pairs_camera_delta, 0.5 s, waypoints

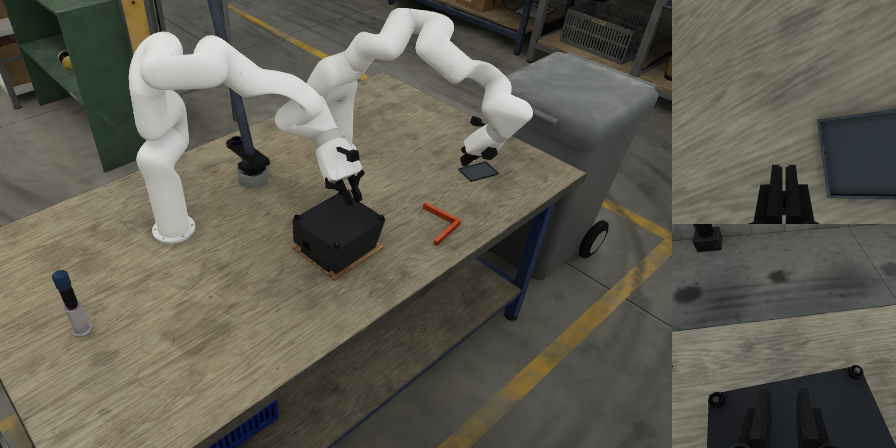R 43 -79 1577, 40 91 -6, -84 34 -41, 18. L 432 -215 1929, -42 44 79, 90 8 43, 2. Camera 1172, 1 -76 -65

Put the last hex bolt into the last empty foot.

R: position x=+46 y=-95 z=+54 rotation rx=-0.4 ry=-16.0 rz=-15.1 grip=+3 | L: position x=-84 y=+14 z=-76 rotation rx=-16.0 ry=+12.0 rz=+33.6 grip=-2
